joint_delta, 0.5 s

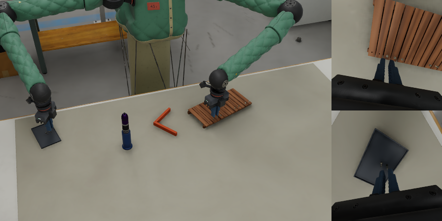R joints 49 90 -67 107 -95 73 139, 578 -677 41, 0 0 -100, -86 52 0, 9. L joints 94 35 -109 105 88 -72 87, 742 87 68, 0 1 -100, -30 95 1, 10. Torso joints 627. Base. Camera 1988 -552 1357, -70 22 -68, 29 96 1

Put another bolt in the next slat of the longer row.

R494496509499500503755501 B500500500
